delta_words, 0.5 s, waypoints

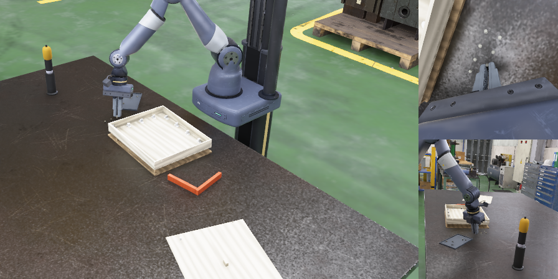R -314 1042 1806, -3 96 -28, -99 0 11, 6. Base. Camera 1062, 3 54 84, 100 -5 0

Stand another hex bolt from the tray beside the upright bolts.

R down 4 tipaway 0 close 3 B500500500
